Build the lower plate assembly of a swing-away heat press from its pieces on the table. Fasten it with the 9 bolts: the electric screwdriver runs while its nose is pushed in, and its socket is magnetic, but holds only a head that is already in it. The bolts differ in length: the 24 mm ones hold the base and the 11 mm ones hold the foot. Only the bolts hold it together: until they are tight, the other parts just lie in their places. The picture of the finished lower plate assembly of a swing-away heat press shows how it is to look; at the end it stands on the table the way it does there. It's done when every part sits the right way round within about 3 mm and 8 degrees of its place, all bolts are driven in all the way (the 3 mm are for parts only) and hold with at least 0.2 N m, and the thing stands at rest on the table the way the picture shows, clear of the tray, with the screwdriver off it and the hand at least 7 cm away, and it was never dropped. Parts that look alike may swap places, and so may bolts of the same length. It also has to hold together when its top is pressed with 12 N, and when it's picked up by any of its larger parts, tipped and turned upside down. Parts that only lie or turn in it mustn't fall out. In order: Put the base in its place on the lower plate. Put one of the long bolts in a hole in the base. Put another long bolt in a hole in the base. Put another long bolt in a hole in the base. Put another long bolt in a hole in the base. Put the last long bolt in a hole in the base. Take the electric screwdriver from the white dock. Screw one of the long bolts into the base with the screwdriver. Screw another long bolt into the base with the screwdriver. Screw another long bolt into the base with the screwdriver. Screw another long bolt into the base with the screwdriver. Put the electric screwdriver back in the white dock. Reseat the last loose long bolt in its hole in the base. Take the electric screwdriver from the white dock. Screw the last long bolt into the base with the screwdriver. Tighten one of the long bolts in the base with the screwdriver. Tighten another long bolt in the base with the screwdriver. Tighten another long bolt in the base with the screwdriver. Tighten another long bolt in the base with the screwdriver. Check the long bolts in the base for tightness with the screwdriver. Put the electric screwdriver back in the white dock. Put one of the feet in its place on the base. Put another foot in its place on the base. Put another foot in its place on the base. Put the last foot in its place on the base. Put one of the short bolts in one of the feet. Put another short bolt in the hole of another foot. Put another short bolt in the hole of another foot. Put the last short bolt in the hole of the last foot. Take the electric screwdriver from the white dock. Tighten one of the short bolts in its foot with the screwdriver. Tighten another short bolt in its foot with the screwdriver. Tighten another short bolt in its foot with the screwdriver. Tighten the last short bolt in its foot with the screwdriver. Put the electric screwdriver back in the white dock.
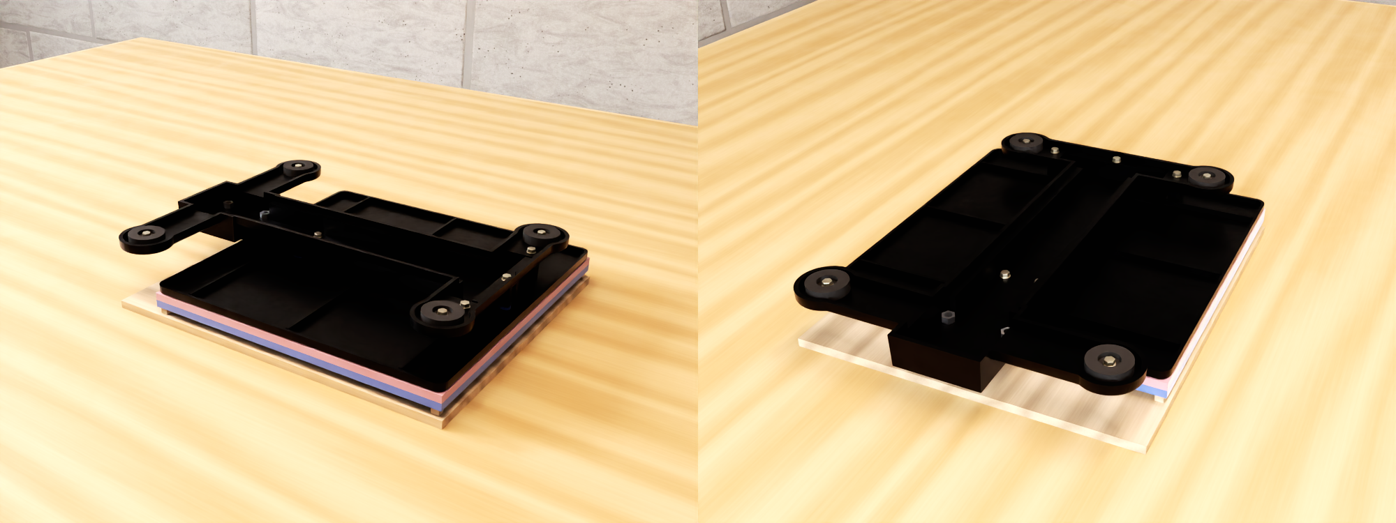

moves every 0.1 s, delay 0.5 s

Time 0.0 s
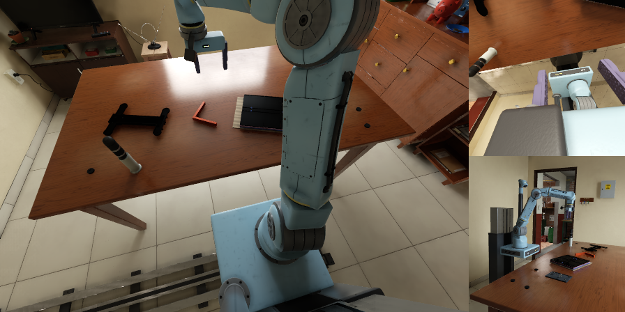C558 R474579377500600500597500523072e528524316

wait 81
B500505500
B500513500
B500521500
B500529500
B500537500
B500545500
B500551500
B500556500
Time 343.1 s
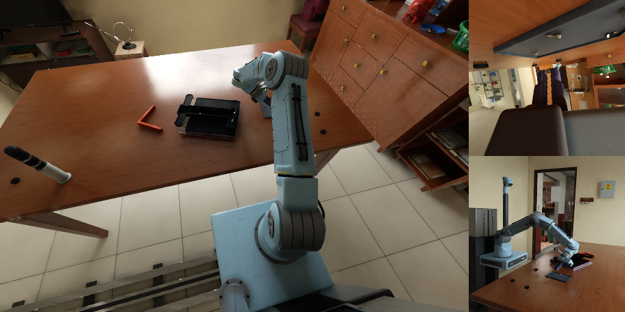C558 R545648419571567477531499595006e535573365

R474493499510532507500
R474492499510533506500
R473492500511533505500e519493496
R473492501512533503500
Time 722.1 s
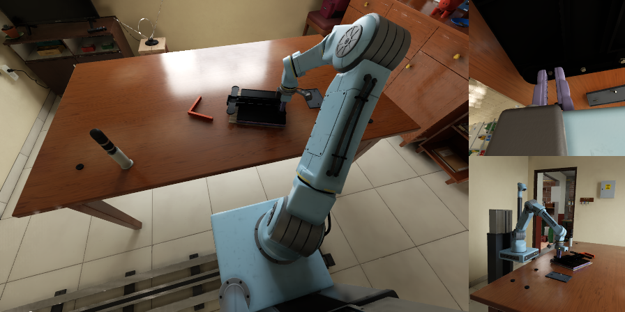C558 R555644404500600497514503599012e566545340

hold
hold
hold
hold
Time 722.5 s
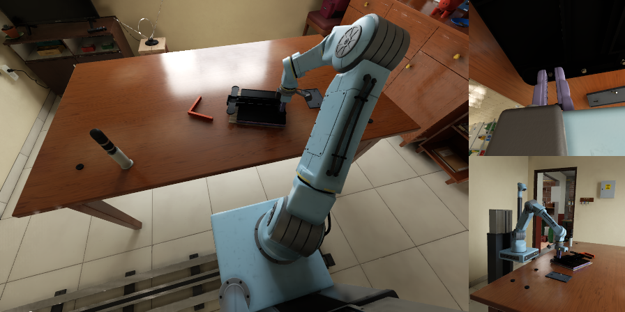C558 R555644404500600497514503599012e566545340

hold
hold
hold
hold
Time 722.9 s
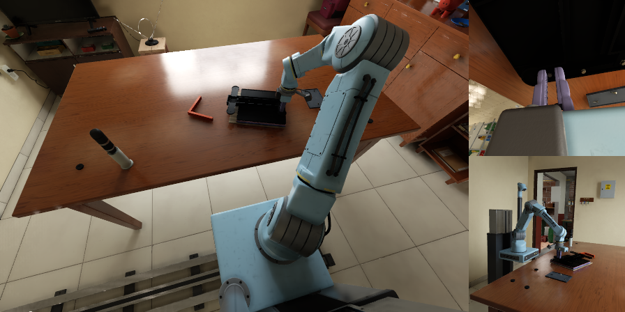C558 R555644405500600497514503599012e566545340

hold
hold
hold
hold
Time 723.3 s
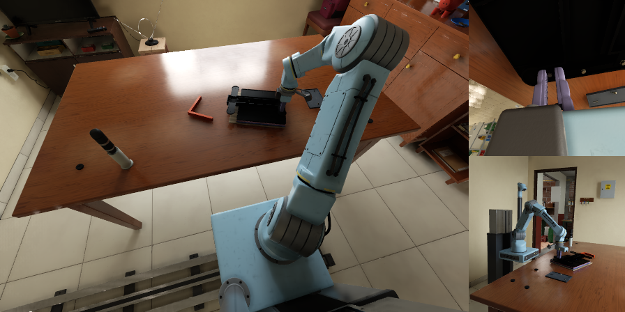C558 R555644405500600497514503599012e566545340

hold
hold
hold
hold
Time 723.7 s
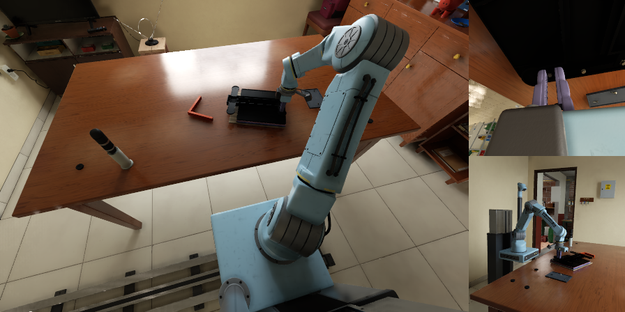C558 R555644405500600497514503599012e566545340

hold
hold
R500501501500500500488
hold
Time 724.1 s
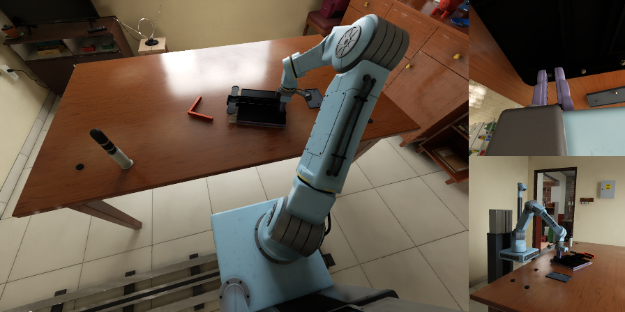C558 R555644405500600497514503599012e566545340

hold
hold
hold
R500500500
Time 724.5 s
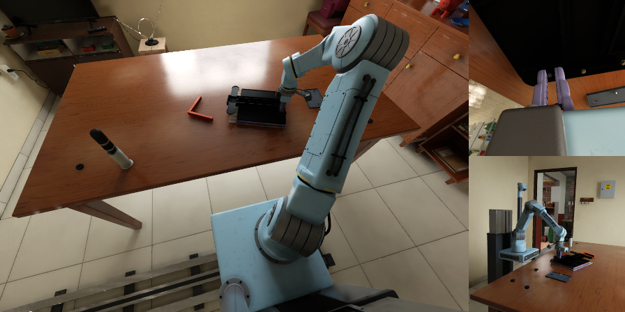C557 R555644405500600497515503599007e566546341

hold
hold
hold
hold
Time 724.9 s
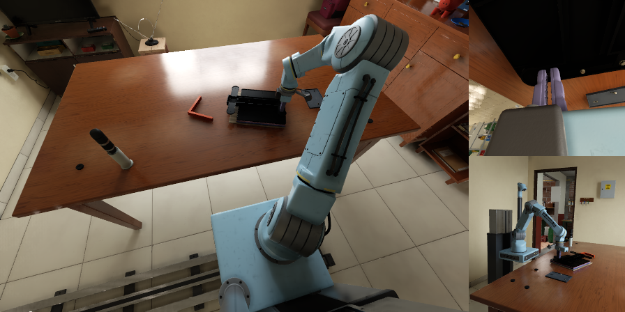C558 R555644405500600497515503599006e566546341

hold
hold
hold
hold
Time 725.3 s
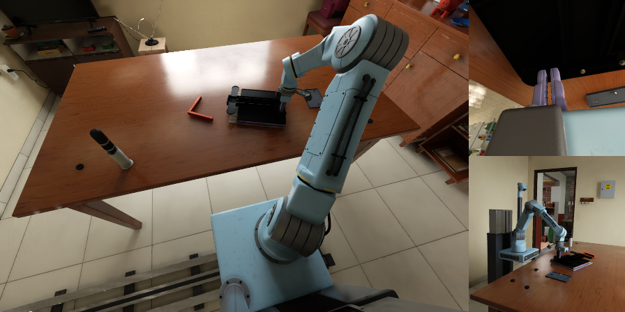C558 R555644405500600497514503599006e566546341

hold
hold
hold
hold
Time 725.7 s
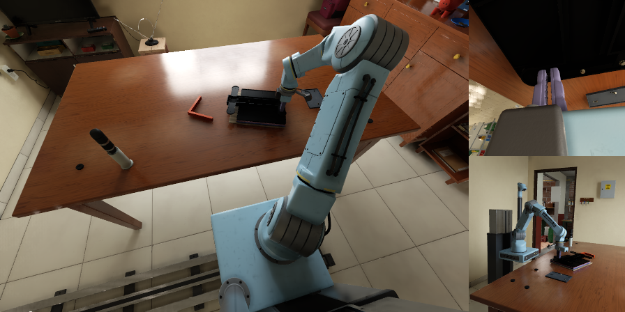C558 R555644405500600497514503599006e566545341

hold
hold
hold
hold
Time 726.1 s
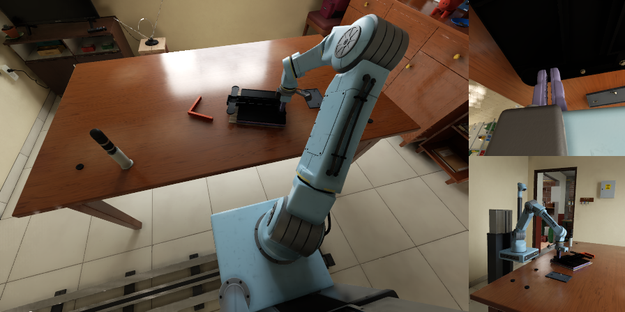C558 R555644405500600497514503599006e566545341

R500499500
R500498500
hold
R500497500
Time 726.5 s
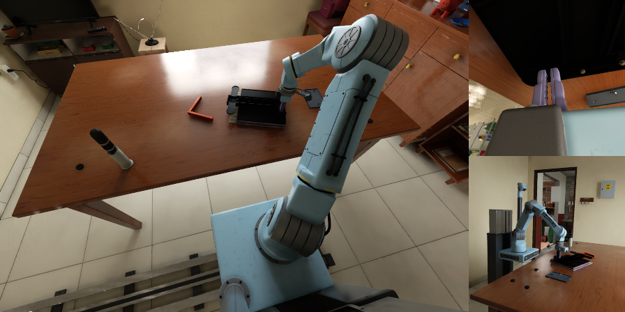C558 R555644405500600497514503599006e566545341

hold
R500496500
hold
R501496500
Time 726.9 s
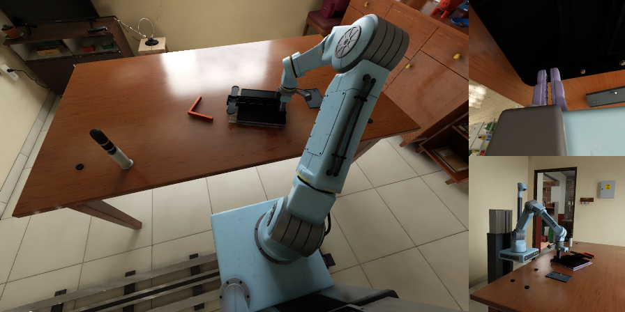C558 R555644405500600497514503599006e566545340

hold
hold
hold
hold
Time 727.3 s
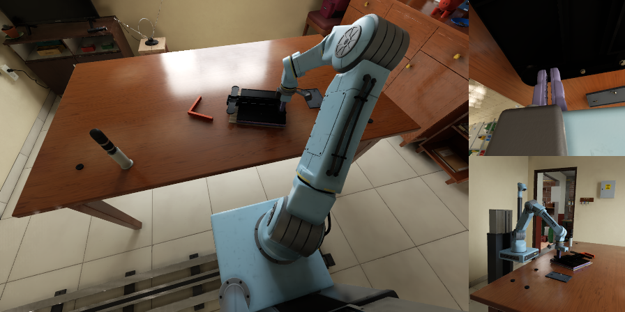C558 R555644405500600497514503599006e566545340

hold
hold
hold
hold
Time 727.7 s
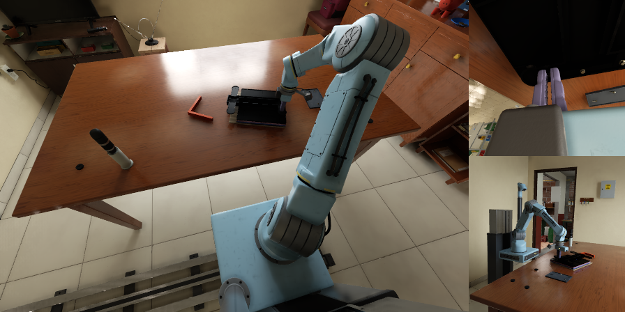C558 R555643405500600497514503599006e566545340

hold
hold
hold
hold
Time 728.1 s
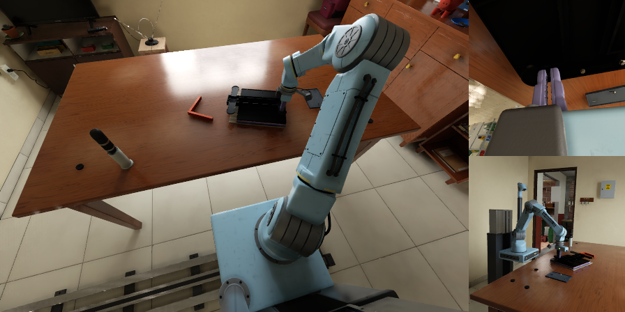C558 R555643405500600497514503599006e566545340

hold
hold
hold
hold
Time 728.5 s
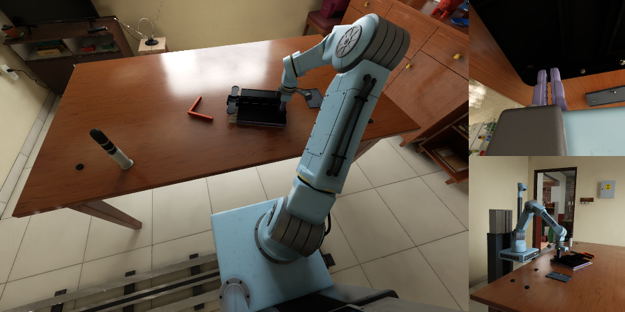C558 R555643405500600497514503599006e566545340

hold
hold
hold
hold
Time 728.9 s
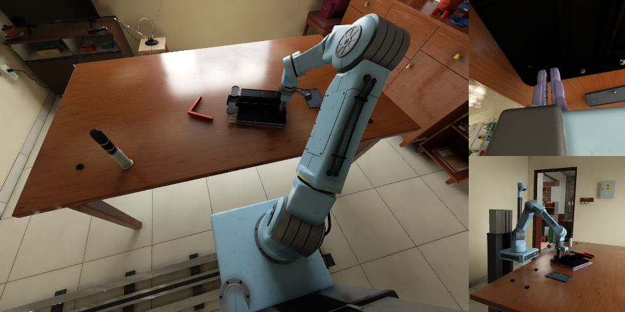C558 R555643405500600497514503599006e566545340

hold
hold
hold
hold
hold
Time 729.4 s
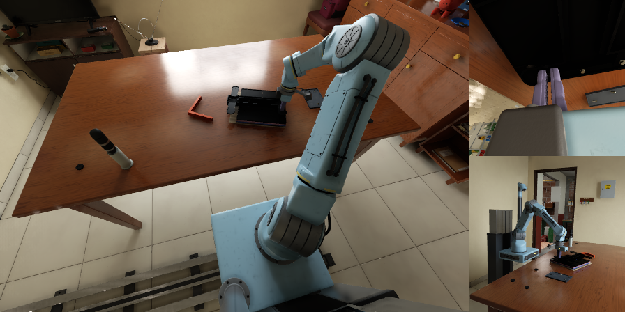C558 R555643405500600497514503599006e566545340

hold
hold
hold
hold
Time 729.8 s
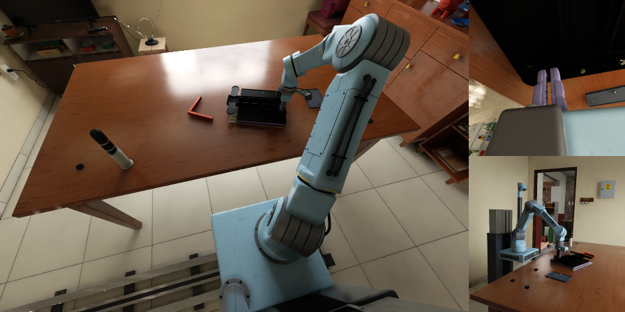C558 R555643405500600497514503599006e566545340

hold
hold
hold
hold
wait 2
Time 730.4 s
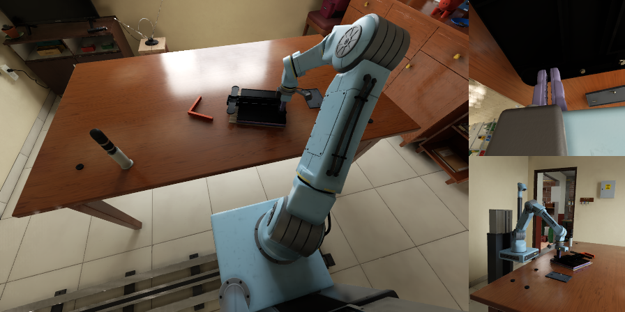C558 R555643405500600497514503599006e566545340

hold
hold
hold
hold
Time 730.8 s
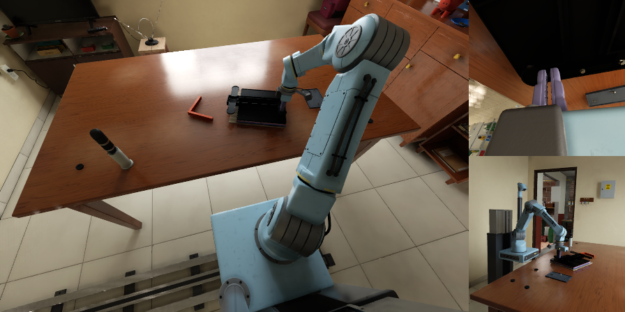C558 R555643405500600497514503599006e566545340

hold
hold
hold
hold
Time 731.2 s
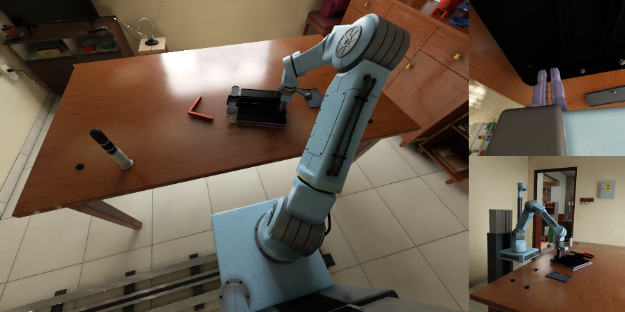C558 R555643405500600497514503599006e566545340

hold
hold
hold
hold
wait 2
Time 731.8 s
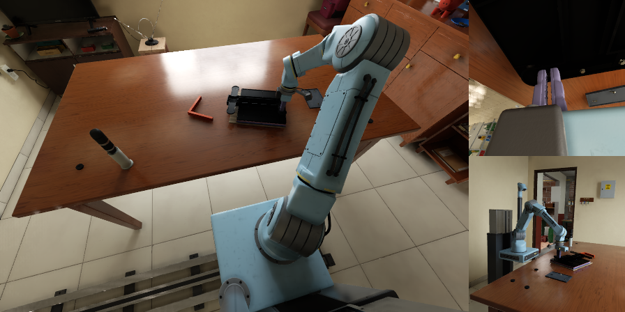C558 R555643405500600497514503599006e566545340

hold
hold
hold
hold
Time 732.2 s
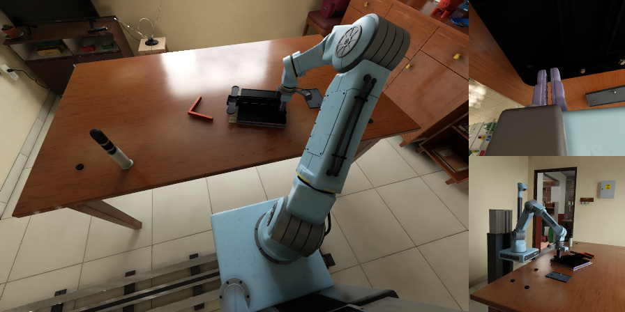C558 R555643405500600497514503599006e566545340

hold
hold
hold
hold
hold
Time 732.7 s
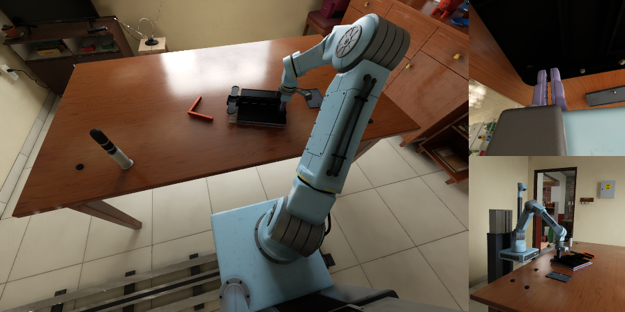C558 R555643405500600497514503599006e566545340

hold
hold
hold
hold
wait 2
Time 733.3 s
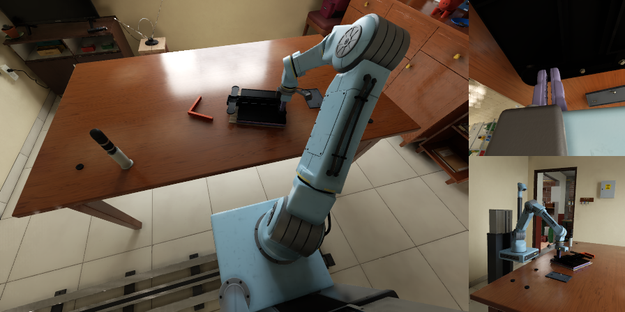C558 R555643405500600497514503599006e566545340

hold
hold
hold
hold
hold
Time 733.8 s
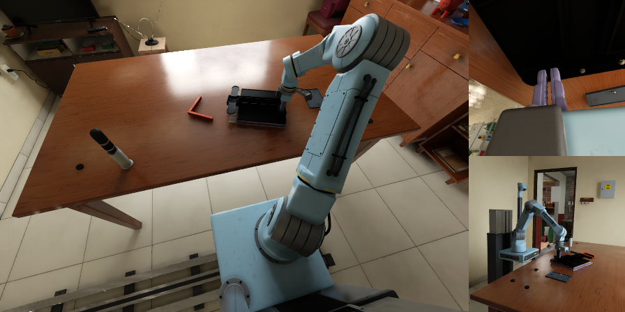C558 R555643405500600497514503599006e566545340

hold
hold
hold
hold
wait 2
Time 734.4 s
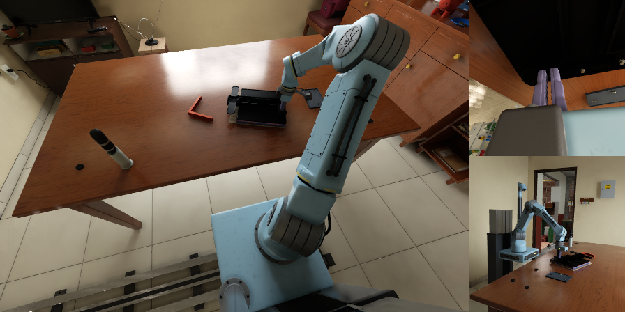C558 R555643405500600497514503599006e566545340

hold
hold
hold
hold
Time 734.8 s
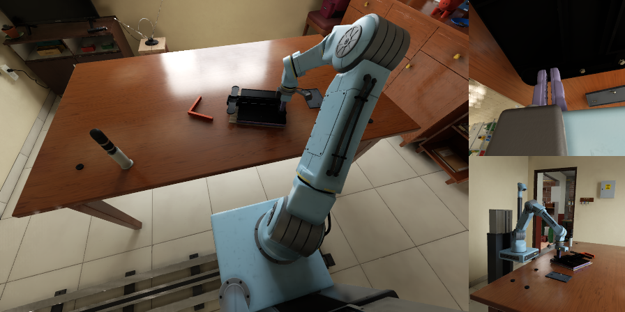C558 R555643405500600497514503599006e566545340

hold
hold
hold
hold
hold
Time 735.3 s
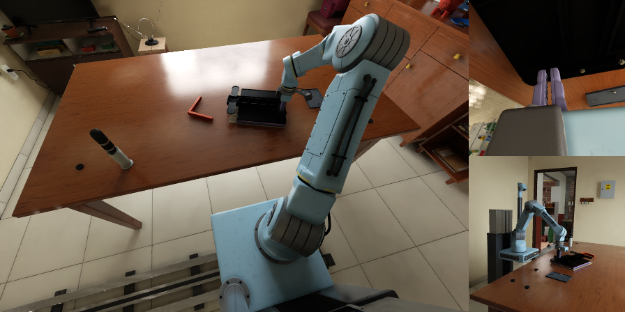C558 R555643405499600497514503599006e566545340

hold
hold
hold
hold
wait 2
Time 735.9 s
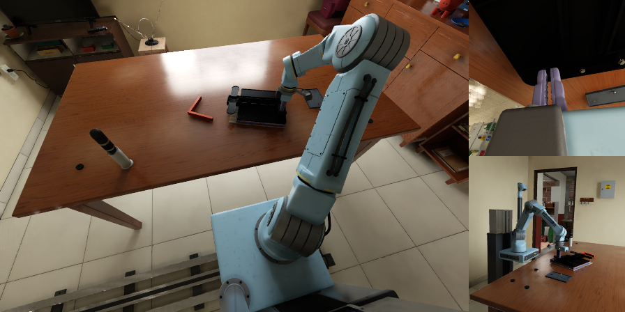C558 R555643405499600497514503599006e566545340

hold
hold
hold
hold
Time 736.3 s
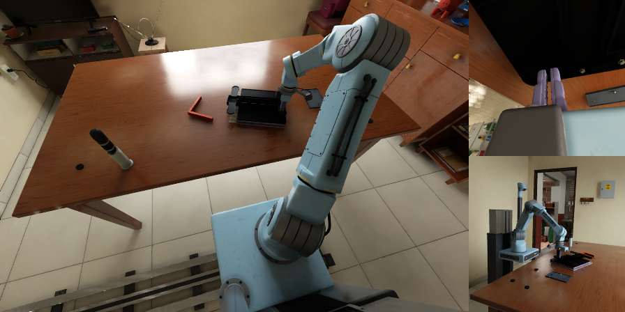C558 R555643405499600497514503599006e566545340

hold
hold
R500498499500499500500
R500498499500493500500
R501497499500487500500
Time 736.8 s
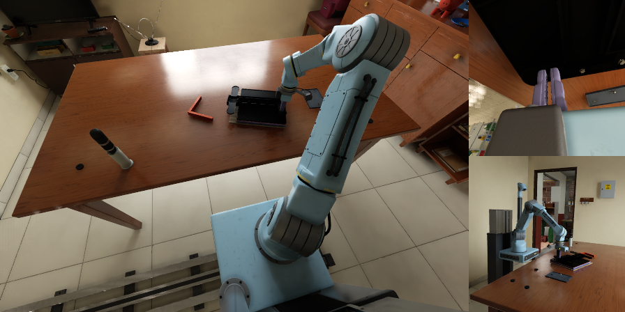C558 R555643405499600497514503599006e566545340

R501497499500483500500
R501498499500484500500
R500498499500496500500
R500498500500509499500
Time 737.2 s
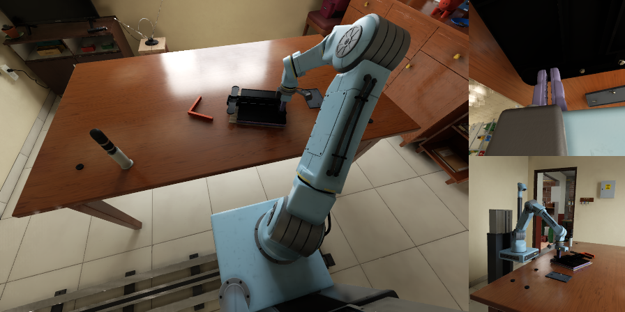C558 R555643405500600497510503599006e566545340

R500498500500516499500
R500498500500518500500
R500497500500518500500
R500497500500517499500
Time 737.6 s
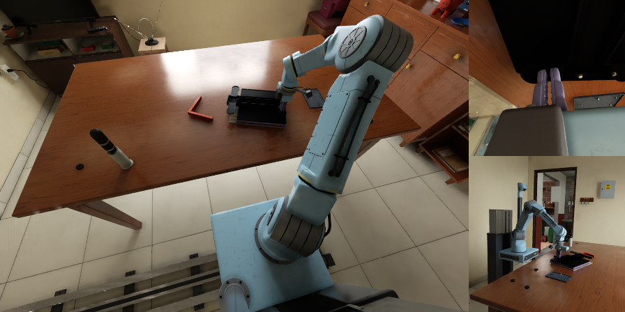C558 R555643405500600497493503600006e567546340

R500498500500518500500
R500498500500516500500
R500498500500504500500
R500498499500491499500
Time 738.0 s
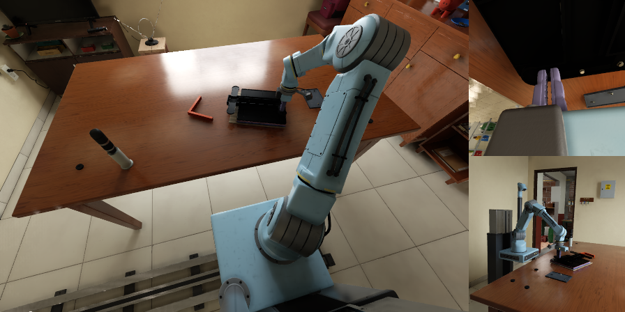C558 R555643405499600497521503598006e565545340

R500498499500484500500
R500498499500482500500
R501498500500482500500
R501498500500483500500
